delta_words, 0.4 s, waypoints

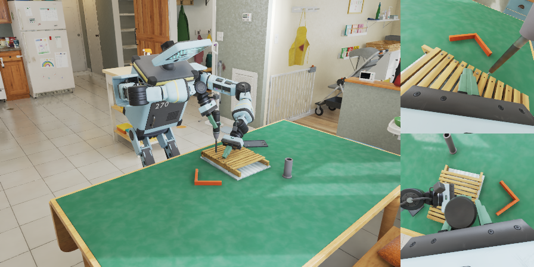R 85 567 1530, 46 86 -23, -45 0 -89, 36. L 128 741 1516, -48 53 -70, -83 0 56, 0. Base. Camera 804, 0 37 93, 100 0 0

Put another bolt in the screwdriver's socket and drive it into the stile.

R right 1 down 13 close 10 L left 1 down 4 tipaway 0 B500500500
